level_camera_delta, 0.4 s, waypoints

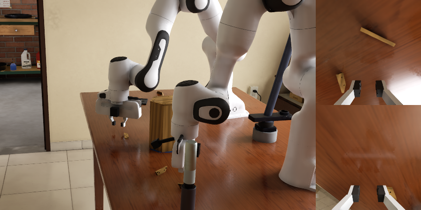R -153 590 1651, -1 100 -1, 96 0 -29, 30. L 100 578 1217, 0 100 0, 26 0 97, 26. Camera 626, 1 29 96, 100 -3 0

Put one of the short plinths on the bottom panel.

R500505499501500500500 L500500500
